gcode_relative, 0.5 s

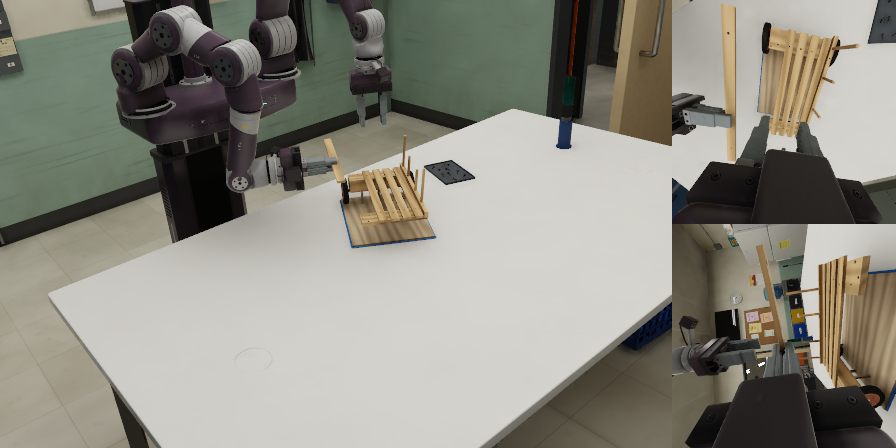R 398 105 197, 52 85 1, 3 -1 -100, 5. L 416 225 281, 1 0 -100, 53 85 0, 40. Base. Camera 1565 -734 794, -72 51 -47, 61 79 -8

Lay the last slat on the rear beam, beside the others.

T1 G91 G1 X11.7 Y41.0 Z-73.6 A0.8 B1.2 C-0.3 S4.7
T2 G91 G1 X0.0 Y0.3 Z-0.1
